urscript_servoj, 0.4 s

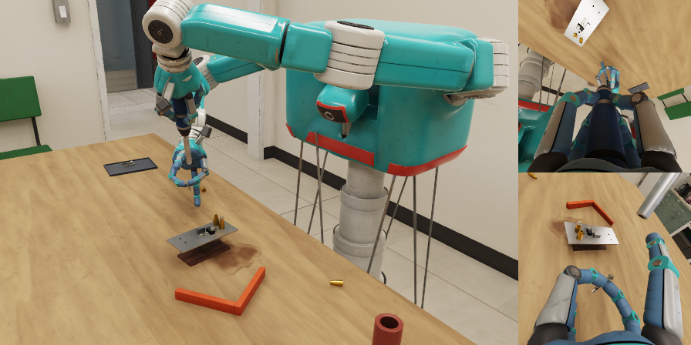R joints 29 69 -54 123 55 -19 110, 431 -178 861, 49 71 -50, 74 -65 -20, 0, tips 0 -5 111, 76 0 122, 0 6 111, -75 0 122. L joints 101 16 -67 48 -59 88 55, 490 -75 1070, -28 -42 -86, 96 -5 -28, 20, tips 0 16 122, 17 0 121, 0 -18 121, -16 0 122. Torso joints 423. Base. Camera 912 726 1315, -56 -73 -38, -79 61 1
servoj([0.5143, 1.1997, -0.9374, 2.1397, 0.9520, -0.3238, 1.9240]) # right
rq_move(255) # right
set_thumb([0.000, -0.005, 0.111]) # right
set_index([0.076, 0.000, 0.122]) # right
set_middle([0.000, 0.006, 0.111]) # right
set_ring([-0.075, 0.000, 0.122]) # right
servoj([1.7557, 0.2810, -1.1750, 0.8386, -1.0317, 1.5408, 0.9676]) # left
rq_move(215) # left
set_thumb([0.000, 0.016, 0.122]) # left
set_index([0.017, 0.000, 0.121]) # left
set_middle([0.000, -0.018, 0.121]) # left
set_ring([-0.016, 0.000, 0.122]) # left
set_torso([0.423])
set_base([0.000, 0.000, 0.0000])

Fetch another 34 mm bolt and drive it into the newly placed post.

servoj([0.5160, 1.1840, -0.9382, 2.1307, 0.9466, -0.3313, 1.9239]) # right
set_thumb([0.000, 0.000, 0.106]) # right
set_middle([0.000, -0.001, 0.106]) # right
set_ring([-0.076, 0.000, 0.122]) # right
servoj([1.7566, 0.2821, -1.1744, 0.8389, -1.0308, 1.5417, 0.9679]) # left
rq_move(246) # left
set_thumb([0.000, -0.013, 0.099]) # left
set_index([-0.021, 0.003, 0.088]) # left
set_middle([0.001, 0.019, 0.090]) # left
set_ring([0.022, 0.003, 0.089]) # left
set_base([0.000, 0.000, -0.0001])
